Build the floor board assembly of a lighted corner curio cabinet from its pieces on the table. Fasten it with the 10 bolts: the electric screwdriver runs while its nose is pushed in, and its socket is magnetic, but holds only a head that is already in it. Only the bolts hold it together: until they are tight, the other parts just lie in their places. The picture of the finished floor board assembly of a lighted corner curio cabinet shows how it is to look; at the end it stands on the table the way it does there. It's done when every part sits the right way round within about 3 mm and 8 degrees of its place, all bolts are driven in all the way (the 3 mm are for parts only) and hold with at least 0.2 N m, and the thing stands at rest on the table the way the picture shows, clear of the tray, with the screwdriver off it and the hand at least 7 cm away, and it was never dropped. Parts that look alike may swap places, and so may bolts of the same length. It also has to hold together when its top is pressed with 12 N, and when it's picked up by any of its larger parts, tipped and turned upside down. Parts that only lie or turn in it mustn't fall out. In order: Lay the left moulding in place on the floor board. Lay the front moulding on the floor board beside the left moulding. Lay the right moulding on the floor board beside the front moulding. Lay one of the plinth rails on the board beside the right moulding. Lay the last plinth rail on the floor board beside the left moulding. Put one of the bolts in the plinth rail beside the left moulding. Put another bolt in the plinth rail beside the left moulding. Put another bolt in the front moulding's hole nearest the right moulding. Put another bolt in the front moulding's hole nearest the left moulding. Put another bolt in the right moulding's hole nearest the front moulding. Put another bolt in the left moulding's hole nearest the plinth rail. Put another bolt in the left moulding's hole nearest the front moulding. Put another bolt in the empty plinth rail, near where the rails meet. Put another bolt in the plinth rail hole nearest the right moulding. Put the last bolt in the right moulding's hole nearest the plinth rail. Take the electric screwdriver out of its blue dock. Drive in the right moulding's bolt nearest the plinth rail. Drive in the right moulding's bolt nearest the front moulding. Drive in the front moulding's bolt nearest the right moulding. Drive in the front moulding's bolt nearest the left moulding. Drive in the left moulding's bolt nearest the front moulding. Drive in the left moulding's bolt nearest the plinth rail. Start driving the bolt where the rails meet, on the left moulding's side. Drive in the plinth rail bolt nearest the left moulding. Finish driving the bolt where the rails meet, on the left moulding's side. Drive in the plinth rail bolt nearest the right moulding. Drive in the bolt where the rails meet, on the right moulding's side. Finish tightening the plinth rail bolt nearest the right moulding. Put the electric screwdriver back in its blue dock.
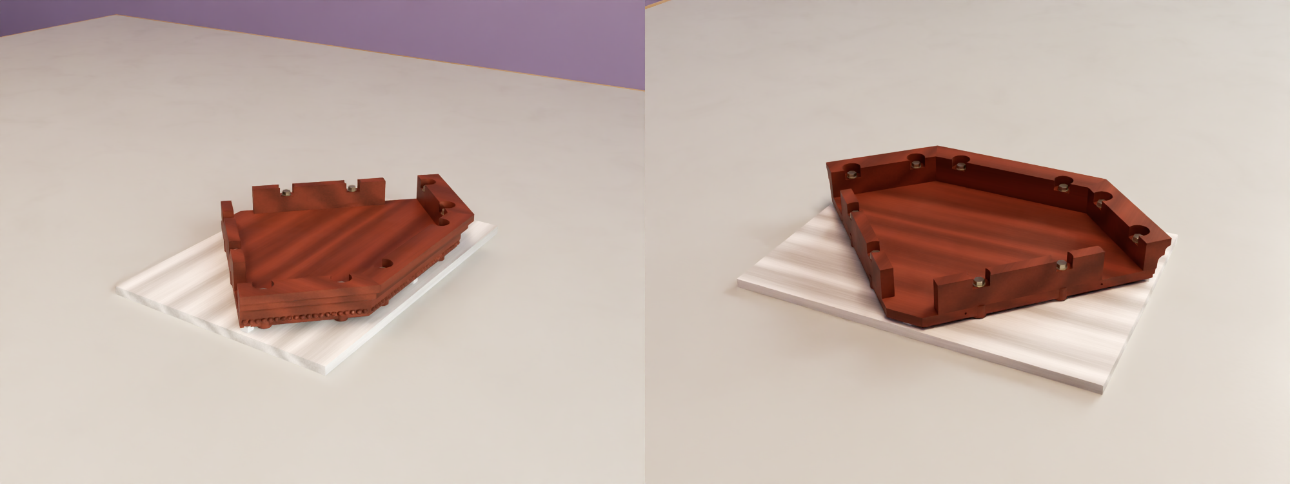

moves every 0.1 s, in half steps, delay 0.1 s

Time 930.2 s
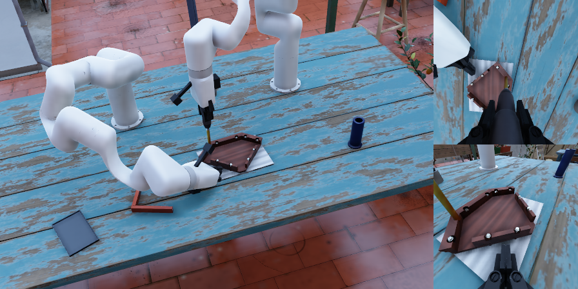C541 R479770521556552565576500435000e364694535 L472732550501600499457502590033e535639629

hold
hold
hold
L501512503
hold
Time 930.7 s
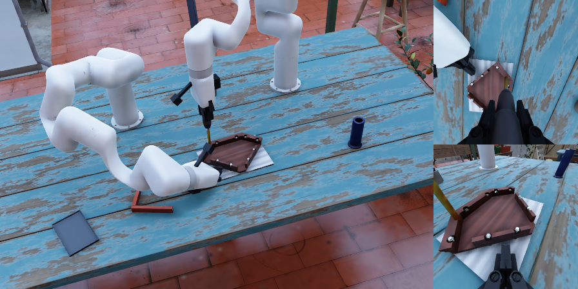C541 R479770521556552565576500435000e364694535 L472732550501600499457501590033e535639629

hold
hold
hold
hold
hold
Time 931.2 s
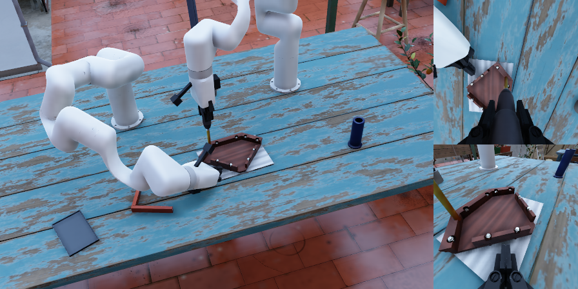C541 R479770521556552565576500435000e364694535 L472733550501600499457501590033e535639629

hold
L503512503
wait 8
L501508503
L501506503
L499500502
L500492500
L500484500
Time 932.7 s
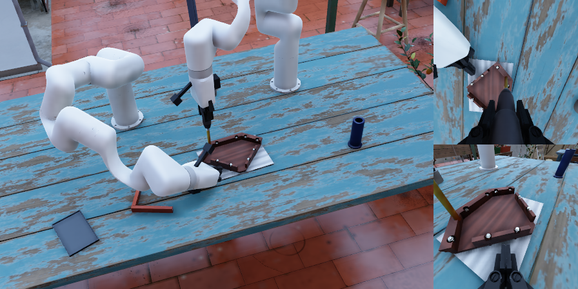C541 R479770521556552565576500435000e364694535 L472732550501600499457501590033e535639629

L500476500
L498472499
L499478497
L491484485
L483490469e493510471
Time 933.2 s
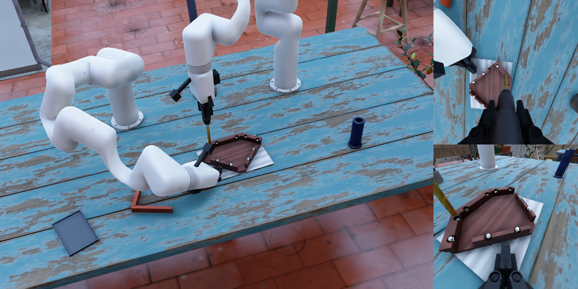C541 R479770521556552565576500435000e364694535 L472728550501600500457501590033e536638630

L476500455
L473502447
L478502460
L485504478
L492502492
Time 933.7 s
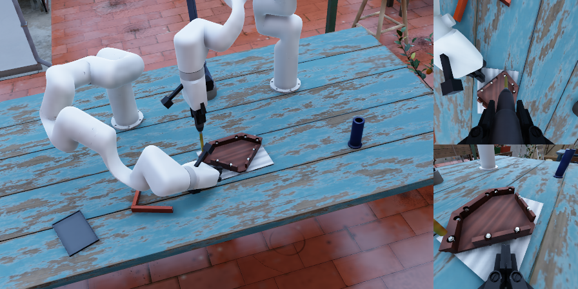C541 R479770521556552565576500435000e365694535 L466727539501600500457500590033e532642620

hold
hold
hold
hold
hold
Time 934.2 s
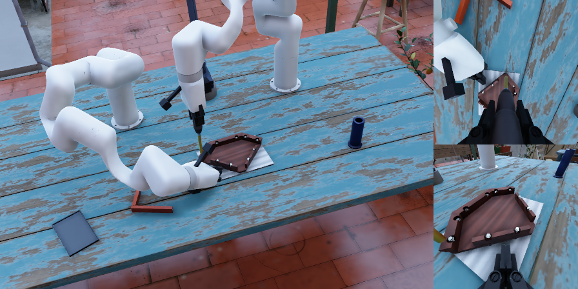C541 R479770521556552565576500435000e364694535 L465727538501600500457501590033e531643619

hold
hold
hold
hold
hold
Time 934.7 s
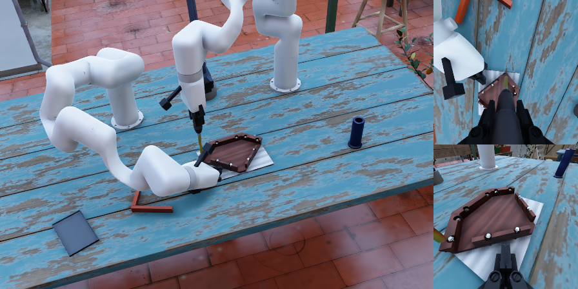C541 R479770521556552565576500435000e364694535 L465727538501600500457501590033e531643619

hold
hold
hold
hold
hold
hold
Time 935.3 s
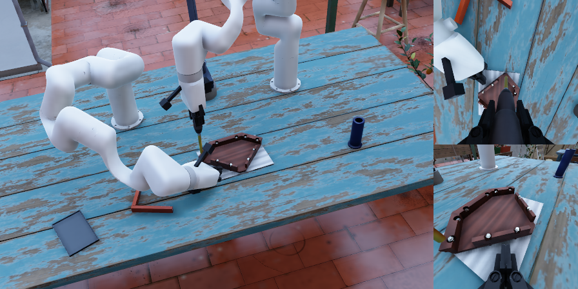C541 R479770521556552565576500435000e364694535 L465727538501600500457501590033e531643619

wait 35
L502500501
L506502502
L507506503
L507508503
L504508502
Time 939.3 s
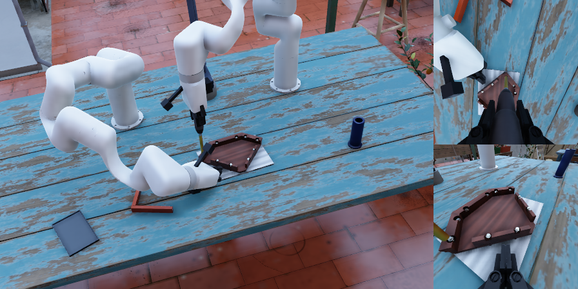C541 R479770521556552565576500435000e364694535 L466728539501600500457501590033e531643620

L502504501
hold
L500500500
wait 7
L500500500
L501502503
L503504503
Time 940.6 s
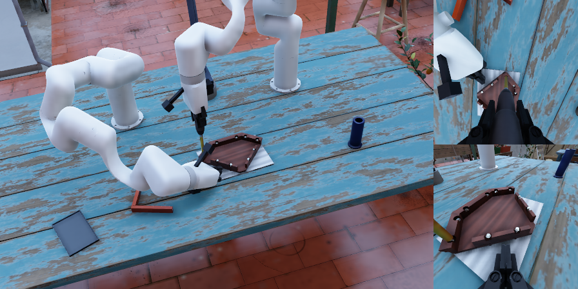C541 R479770521556552565576500435000e364694535 L467730539501600500457501590033e532643620

L503506503
L504508502
L504510502
L504514502500500500500
L504514502
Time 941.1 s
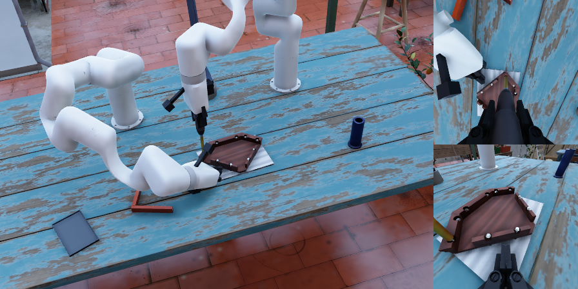C541 R479770521556552565576500435000e364694535 L467730539501600499457501590033e532642620

L504514502
hold
L501510503
hold
hold
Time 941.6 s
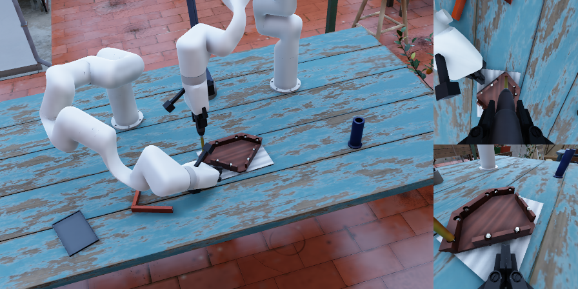C541 R479770521556552565576500435000e364694535 L467731539500600499457501590033e532642620

hold
L502510501
hold
hold
hold
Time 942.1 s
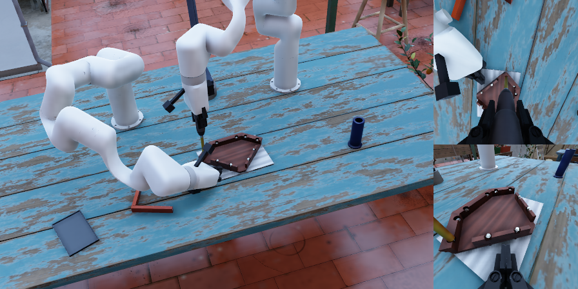C541 R479770521556552565576500435000e364694535 L467731539501600499457501590033e532642620

hold
hold
L501510503
hold
L501512503
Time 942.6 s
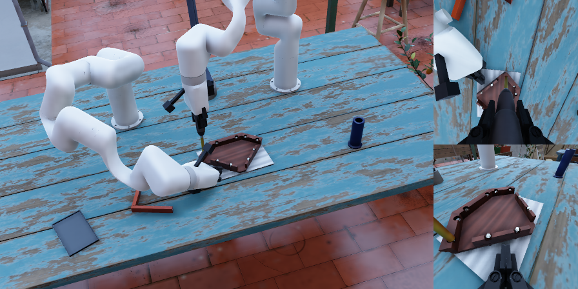C541 R479770521556552565576500435000e364694535 L467731539501600499457501590033e532642620

hold
hold
L502512501
hold
hold
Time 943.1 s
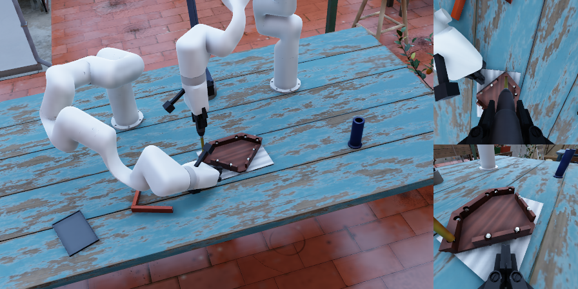C541 R479770521556552565576500435000e364694535 L467731539501600499457501590033e532642620

hold
hold
hold
hold
hold
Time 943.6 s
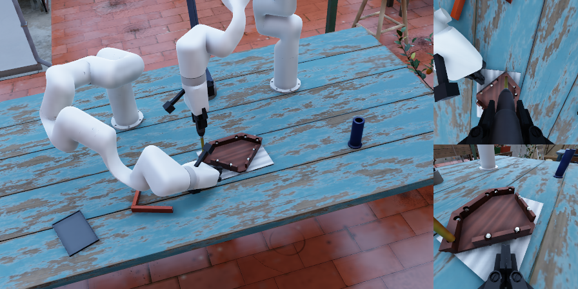C541 R479770521556552565576500435000e364694535 L467731539501600499457501590033e532642620

hold
L501512503
hold
hold
hold
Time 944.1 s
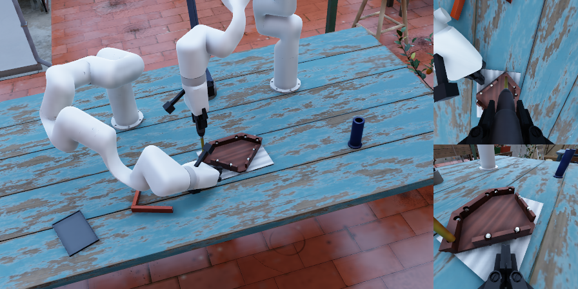C541 R479770521556552565576500435000e364694535 L467732539501600499457501590033e532642620

hold
hold
hold
L502512501
hold
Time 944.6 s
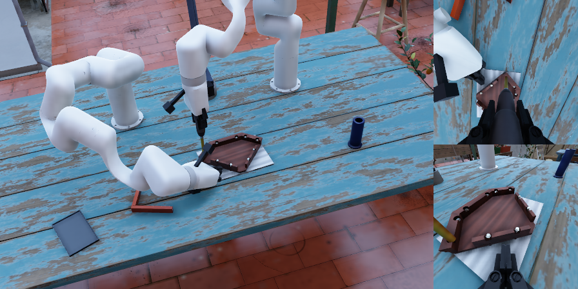C541 R479770521556552565576500435000e364694535 L467732539501600499457501590033e532642620

hold
hold
hold
L501512503
hold
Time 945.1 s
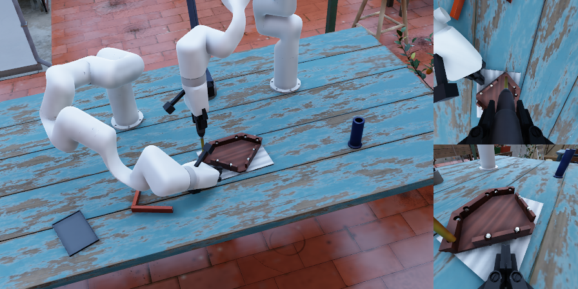C541 R479770521556552565576500435000e364694535 L467732539501600499457501590033e532642620

hold
hold
hold
hold
L501512503
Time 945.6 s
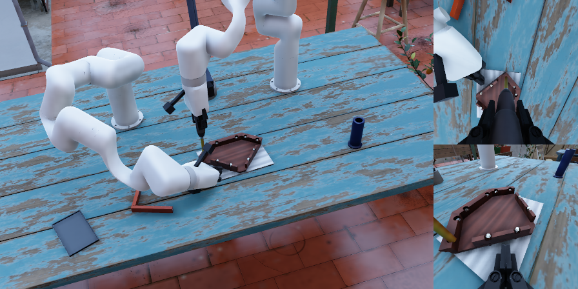C541 R479770521556552565576500435000e364694535 L467732539501600499457501590033e532642620

hold
hold
hold
L502512501
hold
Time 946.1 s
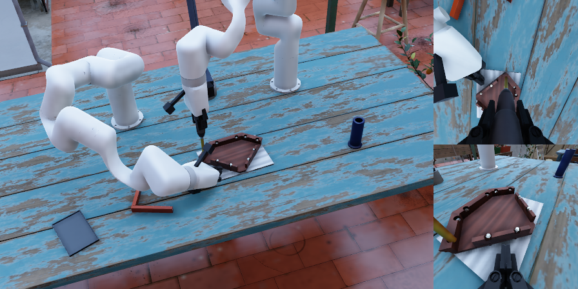C541 R479770521556552565576500435000e364694535 L467732539501600499457501590033e532642620

hold
hold
hold
hold
hold
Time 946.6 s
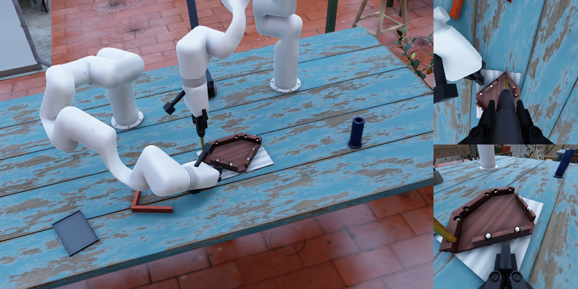C541 R479770521556552565576500435000e364694535 L467733539501600499457501590033e532643620

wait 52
L501512503
L501510503
L501508503
L500502500
L498494499
L498488499
L498480499
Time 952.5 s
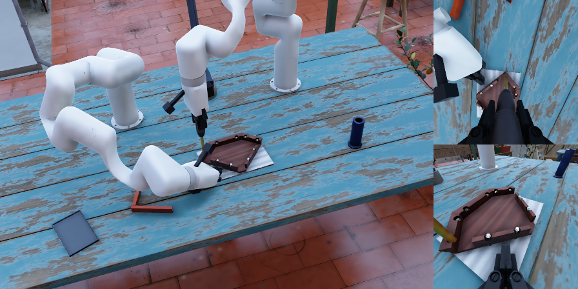C541 R479770521556552565576500435000e364694535 L467732539501600499457501590033e532643620

L498472499
L499474497
L510486491
L528488480
L550492465
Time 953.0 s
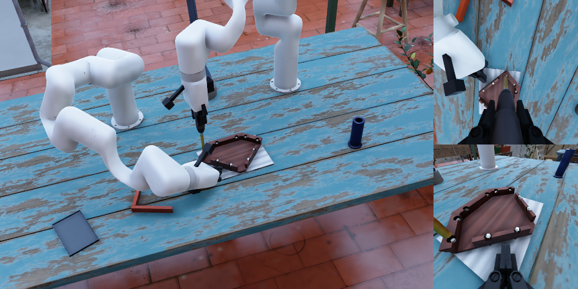C541 R479770521556552565576500435000e364694535 L467727539501600499457501590033e532642620

L568498453
L577504448
L573506451
L550504465
L529502478
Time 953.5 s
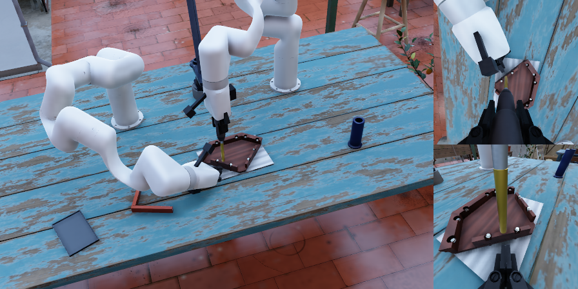C541 R479770521556552565576500435000e364694535 L485727526501600499457501590033e535642618

L513502490
L504500495
hold
hold
hold
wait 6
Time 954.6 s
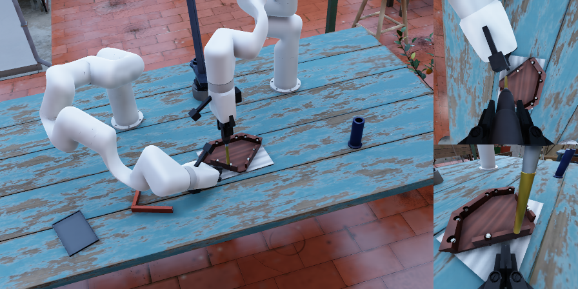C541 R479770521556552565576500435000e365694535 L488728524501600499457501590033e536643617

hold
L500498500
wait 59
L502498501
L507500503
L511502505
L510504507
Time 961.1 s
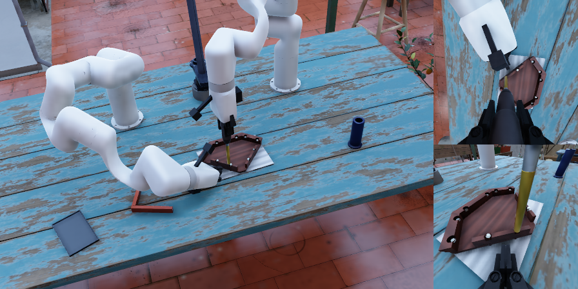C541 R479770521556552565576500435000e364694535 L489728524501600499457501590033e536643617

L506506507
L503504503
hold
L501500498
hold
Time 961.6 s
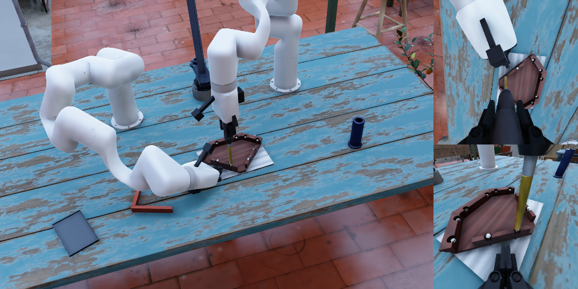C541 R479770521556552565576500435000e364694535 L490729525501600499457501590033e537642618

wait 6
L499500502
hold
L501502503
L501504503
L501506503
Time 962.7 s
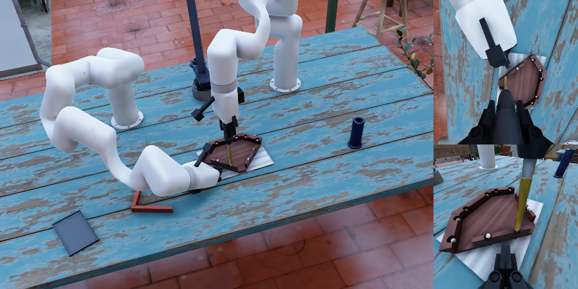C541 R479770521556552565576500435000e364694535 L490730526501600499457501590033e537642618

L501508503
L500512504
L500514504
hold
L500514504
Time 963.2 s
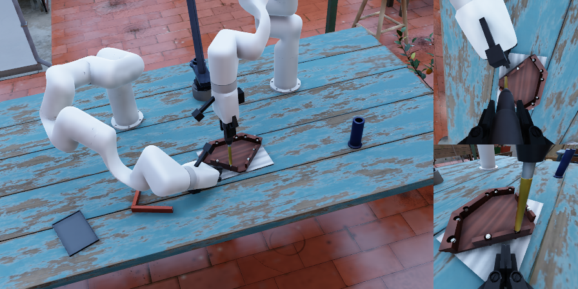C541 R479770521556552565576500435000e364694535 L490730526501600498457502590033e537642619

hold
hold
hold
hold
hold
